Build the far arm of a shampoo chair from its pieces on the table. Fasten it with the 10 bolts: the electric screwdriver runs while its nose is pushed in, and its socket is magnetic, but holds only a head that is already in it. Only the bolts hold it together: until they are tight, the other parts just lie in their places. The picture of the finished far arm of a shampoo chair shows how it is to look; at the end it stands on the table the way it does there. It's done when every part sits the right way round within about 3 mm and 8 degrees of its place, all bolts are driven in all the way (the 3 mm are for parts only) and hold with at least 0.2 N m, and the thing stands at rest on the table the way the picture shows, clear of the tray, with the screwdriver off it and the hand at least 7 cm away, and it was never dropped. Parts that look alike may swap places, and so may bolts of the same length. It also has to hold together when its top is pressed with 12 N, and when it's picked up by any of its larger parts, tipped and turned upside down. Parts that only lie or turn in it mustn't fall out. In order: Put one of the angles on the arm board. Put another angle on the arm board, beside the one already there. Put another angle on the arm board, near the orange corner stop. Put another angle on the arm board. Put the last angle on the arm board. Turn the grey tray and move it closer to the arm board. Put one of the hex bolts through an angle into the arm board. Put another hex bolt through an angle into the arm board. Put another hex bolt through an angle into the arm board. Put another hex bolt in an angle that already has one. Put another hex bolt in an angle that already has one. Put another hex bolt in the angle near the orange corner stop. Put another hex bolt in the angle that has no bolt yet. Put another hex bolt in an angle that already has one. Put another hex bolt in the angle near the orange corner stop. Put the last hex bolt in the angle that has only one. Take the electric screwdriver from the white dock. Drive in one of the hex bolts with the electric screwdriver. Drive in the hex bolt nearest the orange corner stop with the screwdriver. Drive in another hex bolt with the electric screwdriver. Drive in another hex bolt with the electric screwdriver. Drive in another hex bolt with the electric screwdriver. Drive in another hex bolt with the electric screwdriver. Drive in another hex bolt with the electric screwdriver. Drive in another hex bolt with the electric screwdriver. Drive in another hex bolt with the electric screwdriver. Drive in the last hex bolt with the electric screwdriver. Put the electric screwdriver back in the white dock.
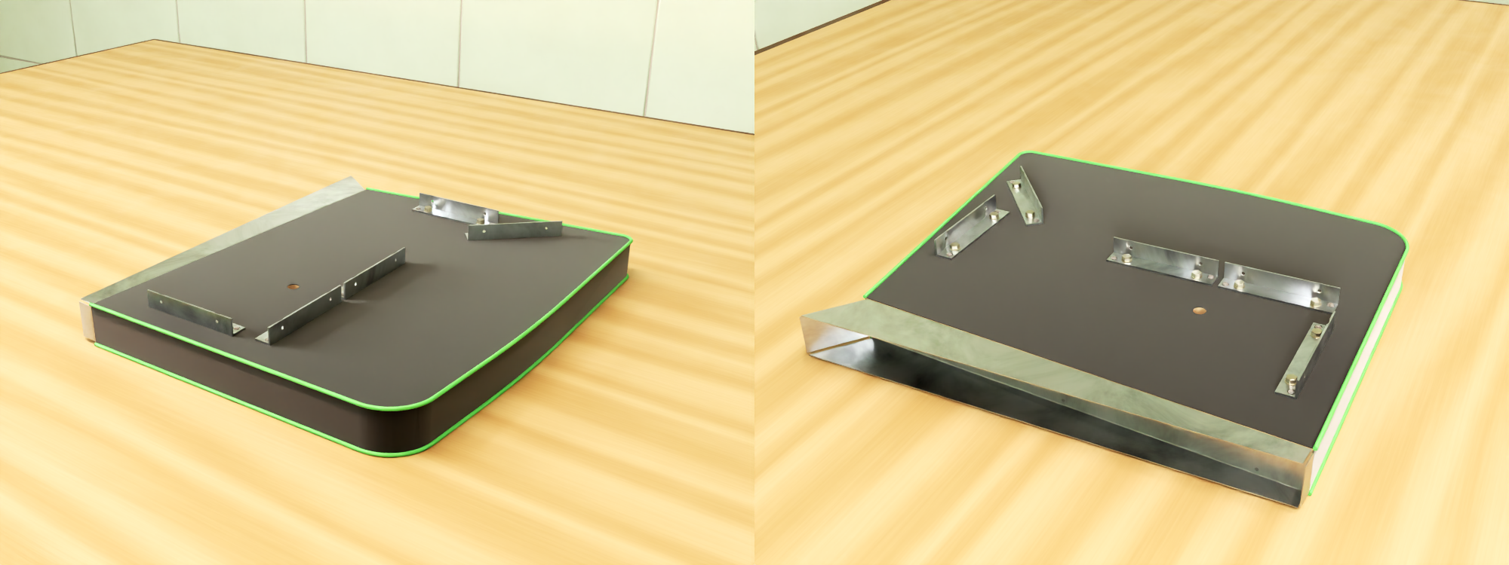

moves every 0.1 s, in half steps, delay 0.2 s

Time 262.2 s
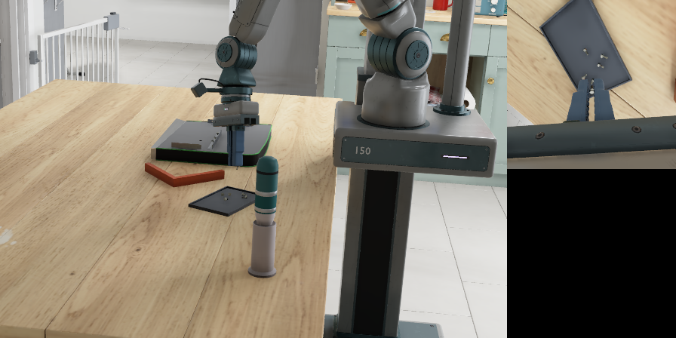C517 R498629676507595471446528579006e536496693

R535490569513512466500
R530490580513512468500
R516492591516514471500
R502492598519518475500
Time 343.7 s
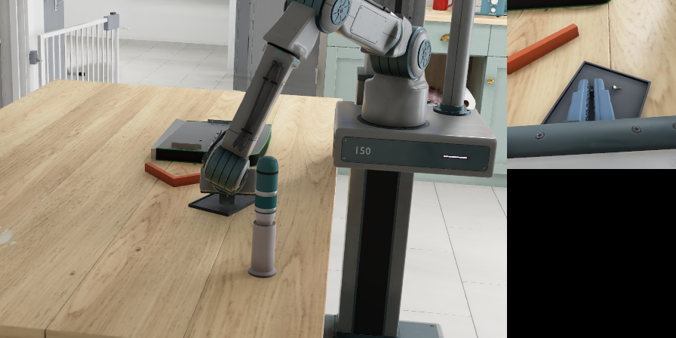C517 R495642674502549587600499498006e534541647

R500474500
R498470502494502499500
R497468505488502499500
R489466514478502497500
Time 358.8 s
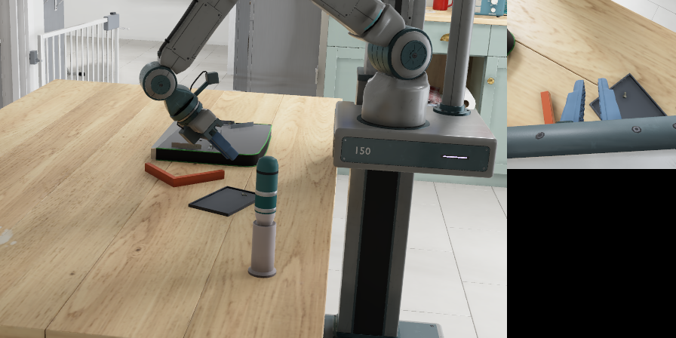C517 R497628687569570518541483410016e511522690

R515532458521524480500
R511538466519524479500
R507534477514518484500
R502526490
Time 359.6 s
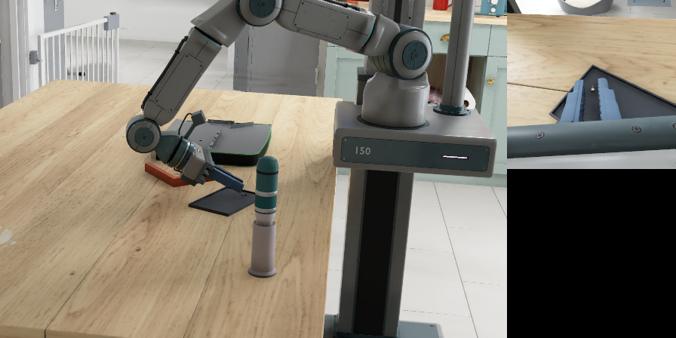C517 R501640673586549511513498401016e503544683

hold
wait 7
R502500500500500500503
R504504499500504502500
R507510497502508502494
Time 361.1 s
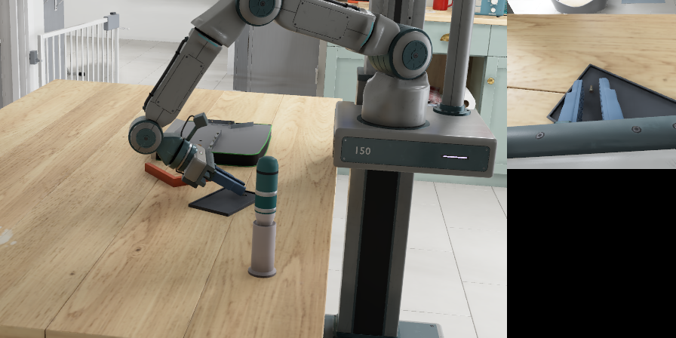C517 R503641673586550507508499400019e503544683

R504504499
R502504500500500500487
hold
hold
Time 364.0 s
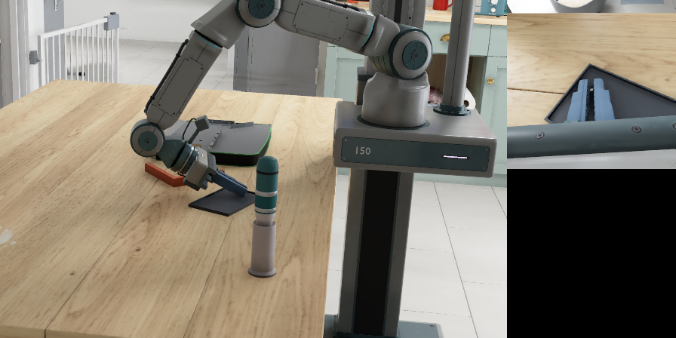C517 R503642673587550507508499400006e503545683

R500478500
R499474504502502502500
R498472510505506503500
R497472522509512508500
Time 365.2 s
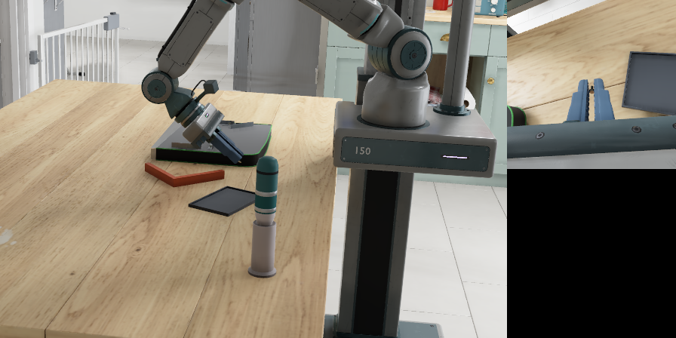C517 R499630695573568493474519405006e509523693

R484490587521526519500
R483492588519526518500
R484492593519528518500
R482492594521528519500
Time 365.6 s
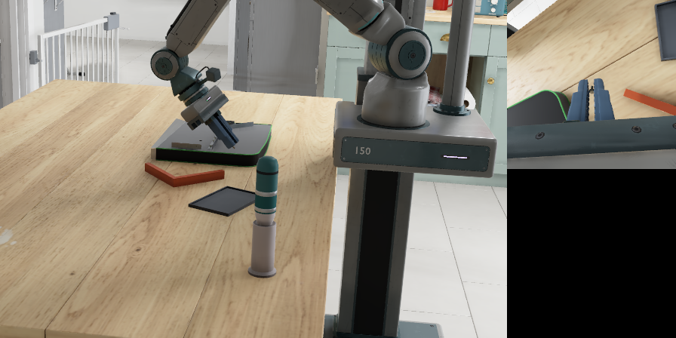C517 R496627713562578490453527416006e512516700

R484494593521526519500
R483494590519526518500
R483496590519526518500
R481496590519526518500
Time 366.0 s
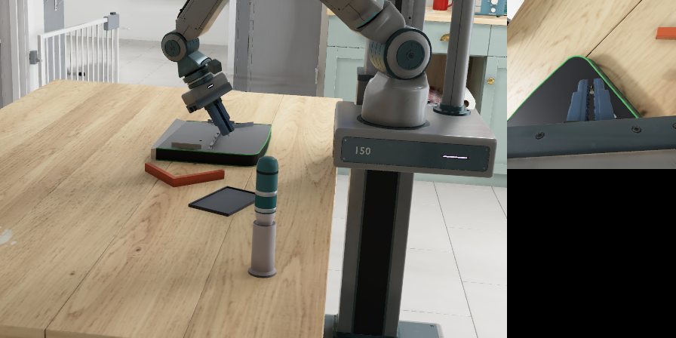C517 R492626733548587491433530432006e513512707

R481496590521526519500
R481498592520526521500
R481502590520526521500
R481504588519528518500
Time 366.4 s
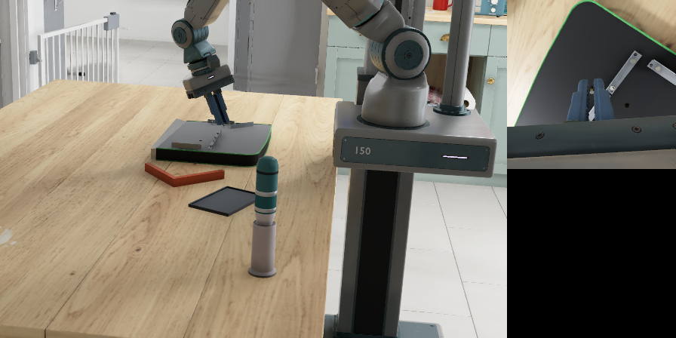C517 R488625753534594496418528451006e514511713

R482506586519528518500
R484508587521526519500
R485508581521526519500
R484510574519526518500
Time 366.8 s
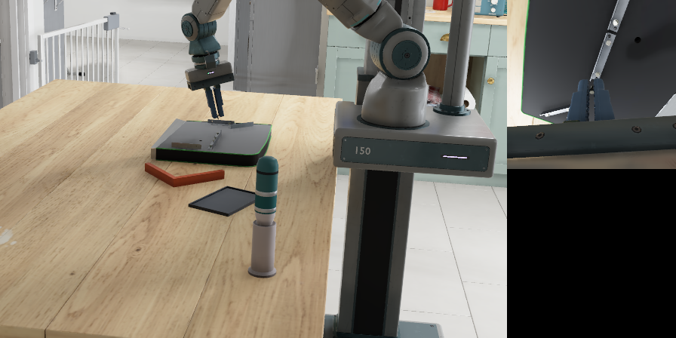C517 R484627772521598503406521473006e512512719

R483512570518526520500
R486514567520526521500
R490518557521528519500
R493520543517524516500
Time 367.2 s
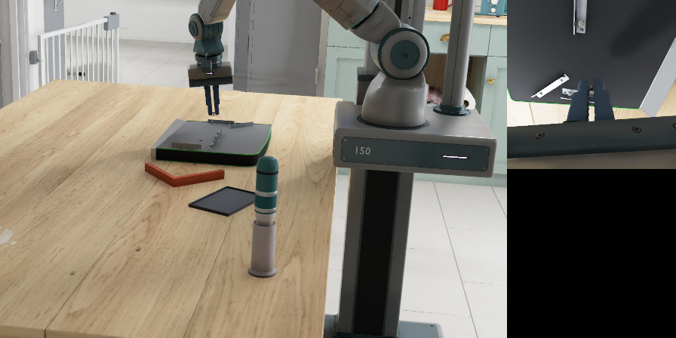C517 R480629788509599514401510494006e510514723

R495520523511512508500
R498514510504504503500
R500506502
hold
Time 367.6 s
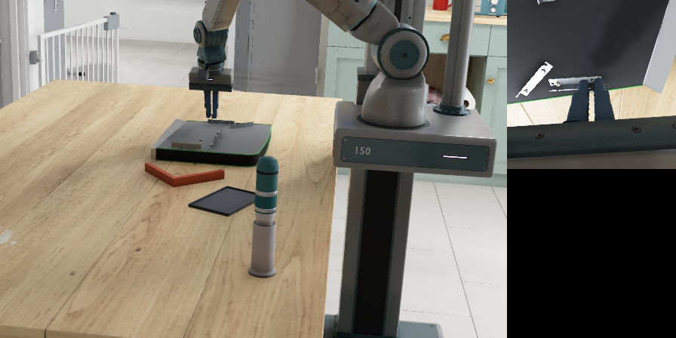C517 R479633795502597523400501508006e508518725

hold
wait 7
R500504500500500502500
R500510500499502504500
R500512500
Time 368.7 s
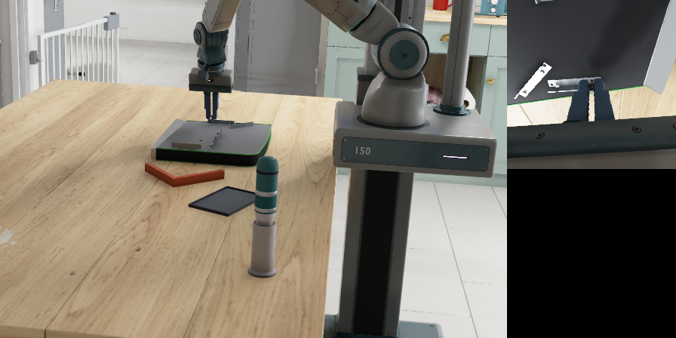C517 R479634796502597523400500508006e508518726

R500510500
R500508498
R500506500
R500506500
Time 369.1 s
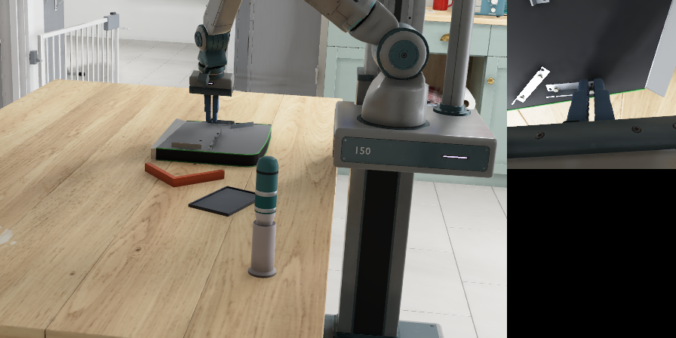C517 R479636796501597523400499509006e507519727

hold
R500502500
hold
hold
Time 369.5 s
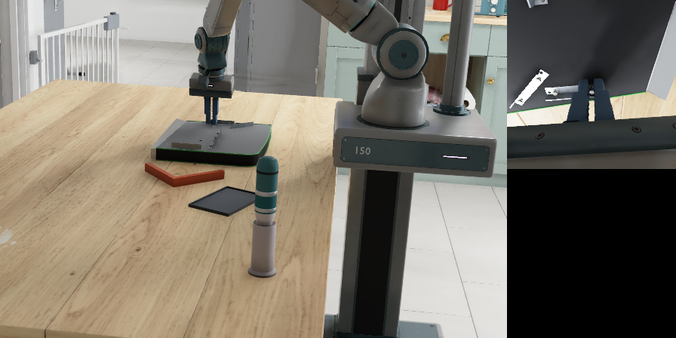C517 R479637796501597523400499509006e507519727

hold
hold
hold
hold
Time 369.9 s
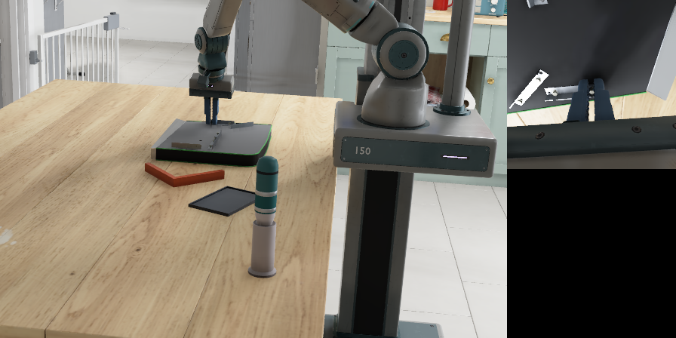C517 R479637796501597523400499509006e507520727

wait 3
R500502498500500500509
R500504498
R498504498500500498500
R498504498500500498509
R498502498500500500514
R500502498500500500504
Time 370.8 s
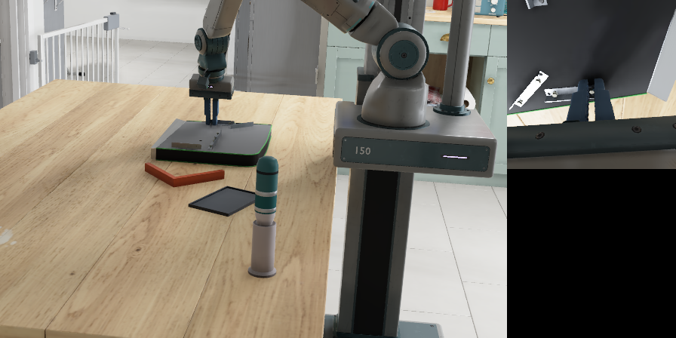C517 R479638795501597523400499509007e506520727

R500502500500500500497
R500500502500500500497
R500500500500500500497
R500496500
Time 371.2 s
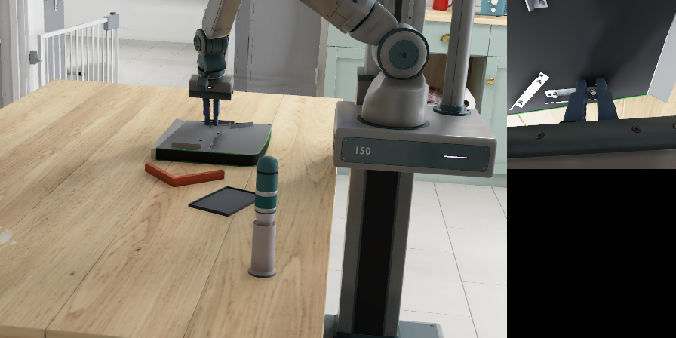C517 R479638795502597523400499509017e506520727

R500492500
R500484500500500500497
R500478498
R501476496
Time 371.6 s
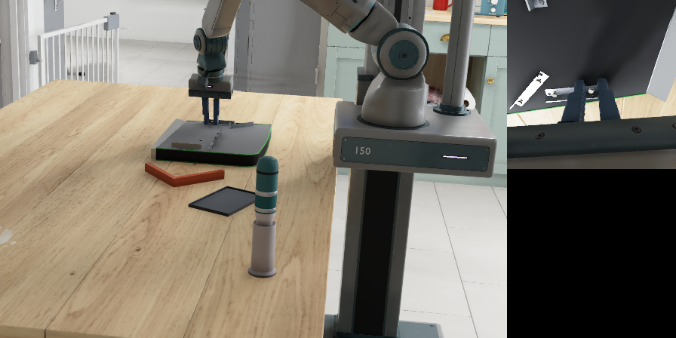C517 R479637795502597523400500509014e506520726

R501480496
R500488498
hold
hold
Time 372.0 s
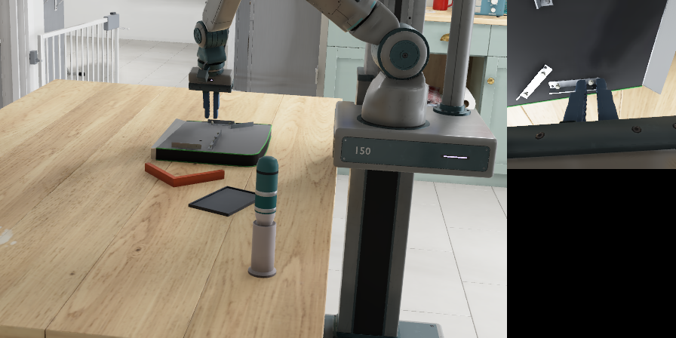C517 R479633795502597523400500509011e508517725

hold
hold
hold
hold
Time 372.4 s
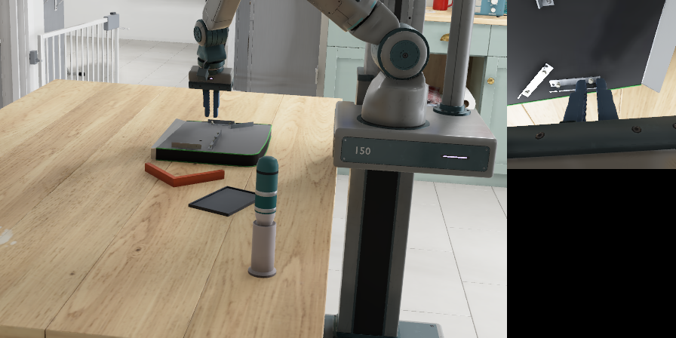C517 R479632794502597523400500509011e508517724

hold
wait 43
R501486496500498500500
R500464492500496500500
R503444476496486497500
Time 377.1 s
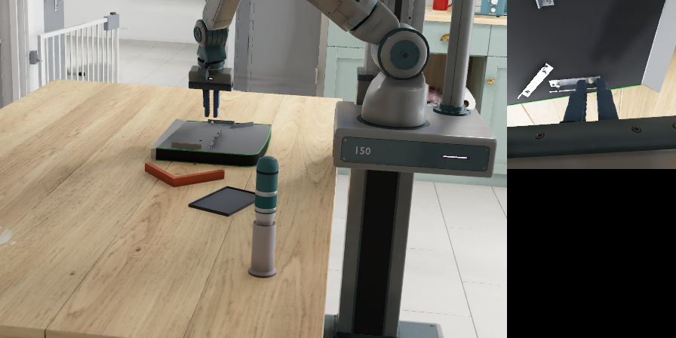C517 R479632794502597523400500509011e508517724

R508434455495474493540
R509436437494466491540
R507442428492464488540
R508448422492464488516
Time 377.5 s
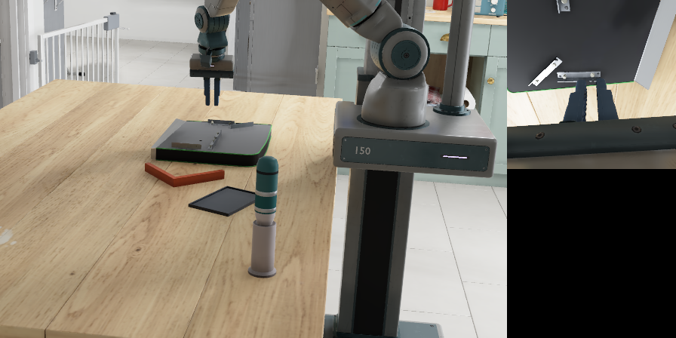C517 R479624791501598522400501502011e514509720

R510452414492464490500
R513454409492464490500
R512456404492464490500
R512458402491464492500
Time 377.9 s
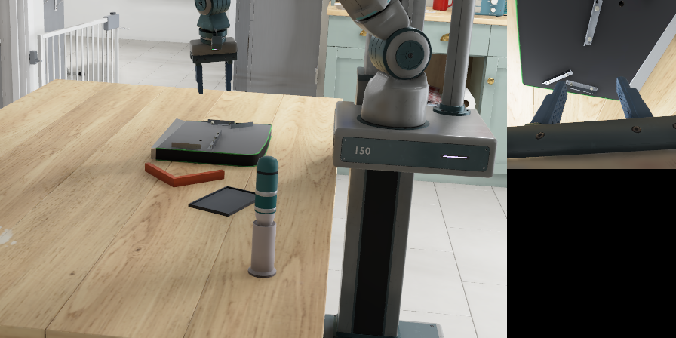C517 R481611775503598518404508475060e526499712

R513460401491466492500
R515464401491466492500
R516468397491466494500
R516470395489466494500
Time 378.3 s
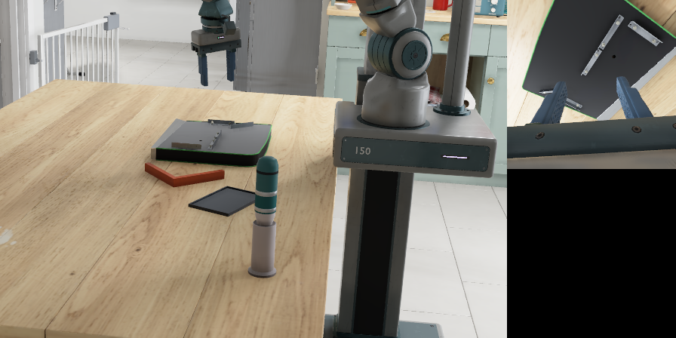C517 R484602754505599513415511449060e539491706

R518470395489466494500
R514472397491466494500
R513472399491466496500
R514472397491466496500
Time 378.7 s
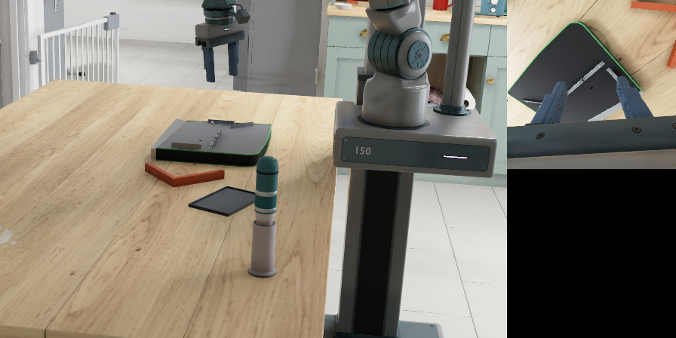C517 R488594732507599508431510429060e551485704

R516474397491466496500
R518476395490468498500
R518474394490468498500
R516474395492468498500
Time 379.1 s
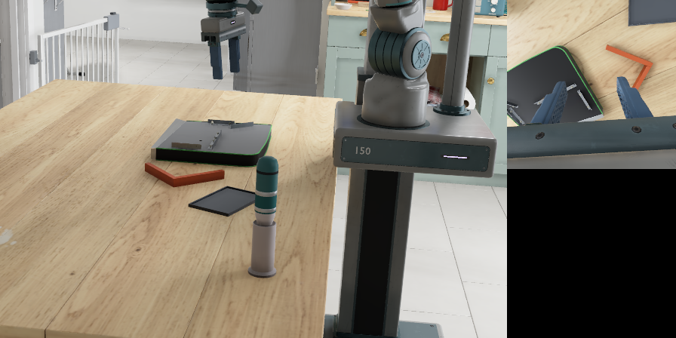C517 R492588708509600503455507411060e559483704

R512476394492468498500
R514478395492468500500
R516478395492468500500
R518478395492468500500
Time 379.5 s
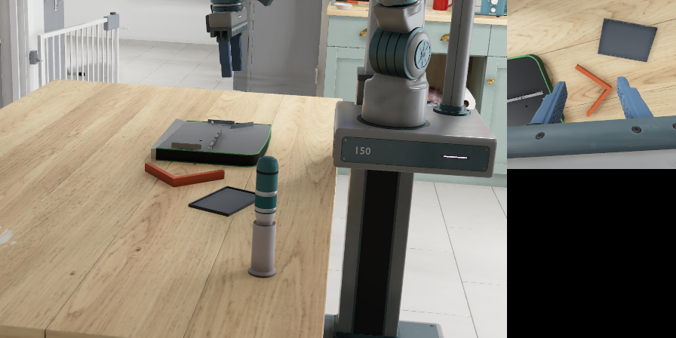C517 R495582685509600500477502403060e563482702

R516480395492468500500
R516484395494468501500
R518484395493468503500
R518486395493466503500
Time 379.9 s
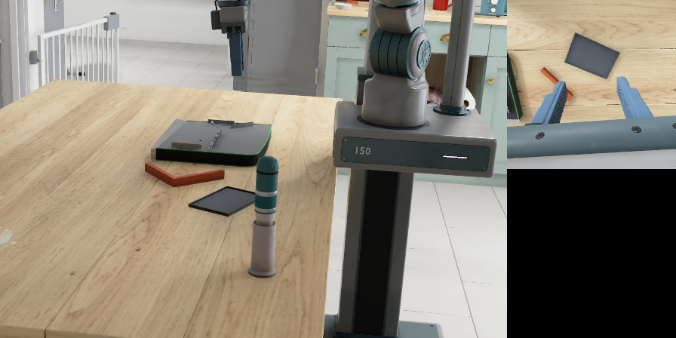C517 R499578663509599496501496400060e564483697

R518488397495466503500
R516494397495468505500
R515496399495468505500
R517496399497466504500
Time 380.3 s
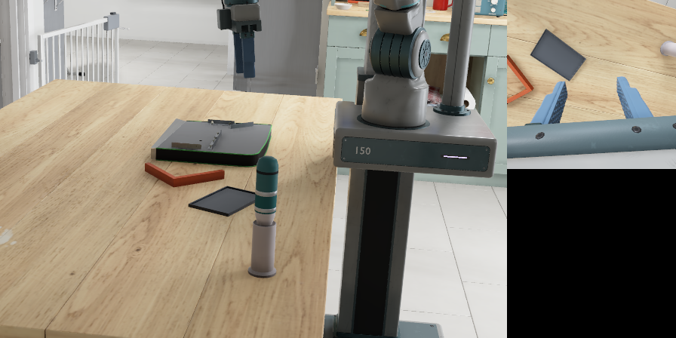C517 R502575640509599495526493404060e563485690

R518496395497466504500
R518498394497466505500
R518502395497464505500
R518506397499464506500
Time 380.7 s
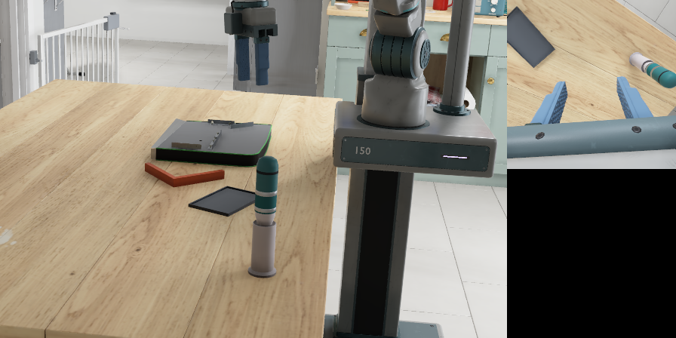C517 R506574621507600495547492412060e561490679

R517510401501464506500
R516514407501462506500
R516522415501462506500
R513536429503466507500
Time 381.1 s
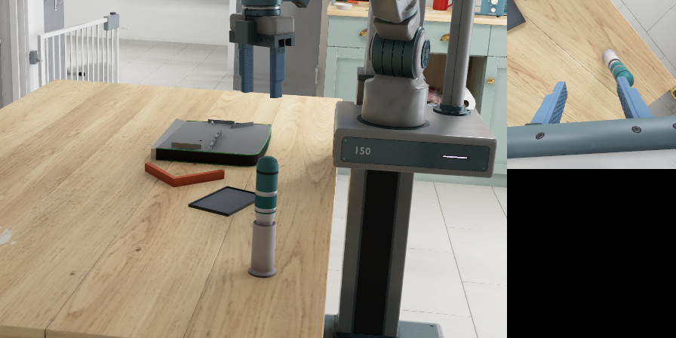C517 R510575596504600496571494430060e558499666

R510552443503468505500
R506550462502476502500
R502534482
R501516496498498502500
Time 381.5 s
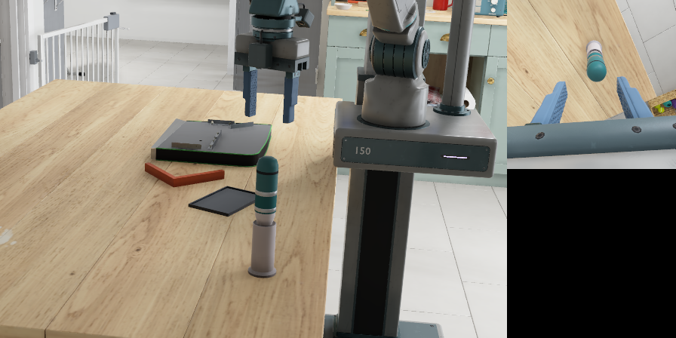C517 R512582581501600499587499451060e556511654

hold
hold
hold
hold
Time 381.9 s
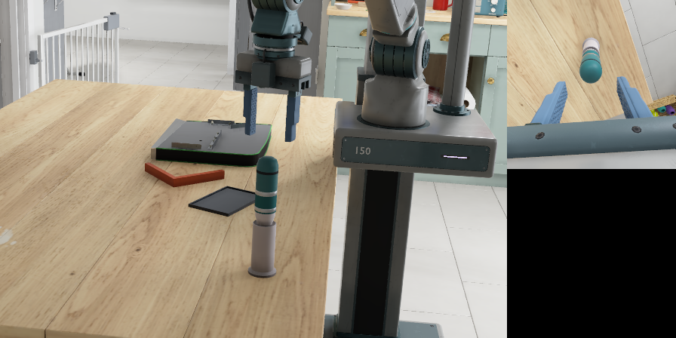C517 R513587578500600499590499456060e556513652

R500500500
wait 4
R500504500500500500490
R500524500502500500500
R498550498
R498570498
R500578500
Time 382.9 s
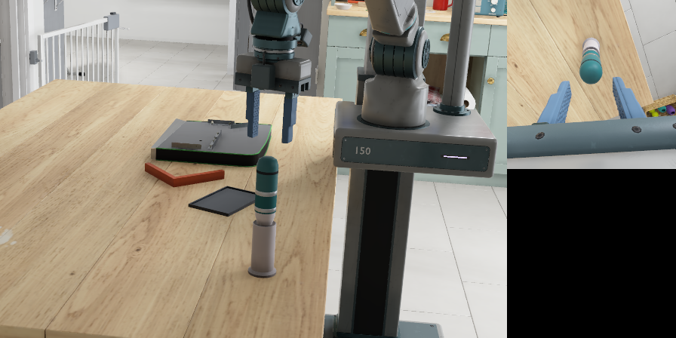C517 R513588578500600499590499455050e556513652

R500580502
R500574500
R500556500
R500534500
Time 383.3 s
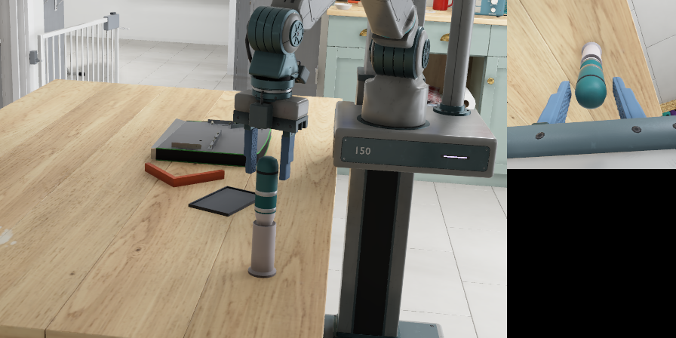C517 R513603578500600499590500456050e554518649

R500518500
R500510500500500500460
R500504500500500500460
R500500500500500500460
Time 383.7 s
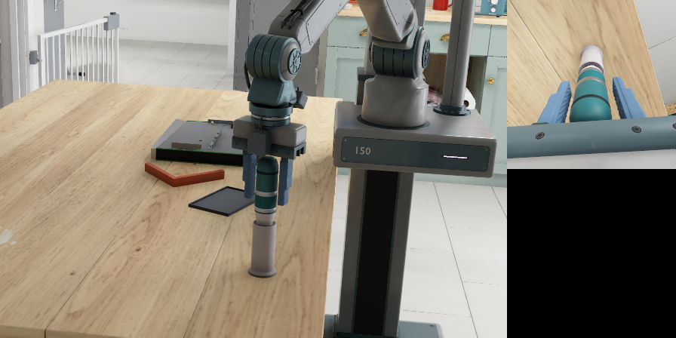C517 R512614578500600499590500455050e553522647

R500500500500500500490
R500498500500500500490
R500494500500500500490
R500484500
R500462500
R500442500
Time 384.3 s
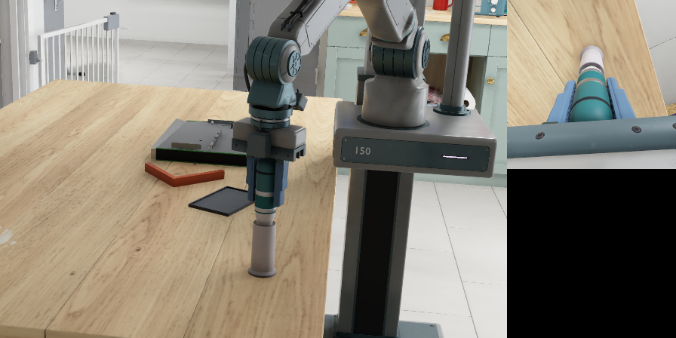C517 R512615578500600500590500455036e553522646

R500424500
R500414500
R500416500
R500428500
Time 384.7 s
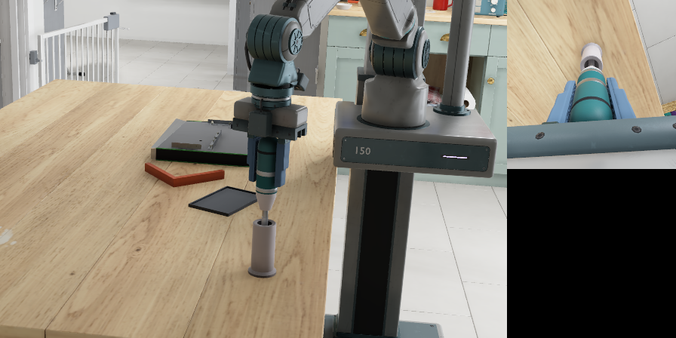C517 R512604578500600500590500455036e554518649

R500450500
R500470500
hold
hold
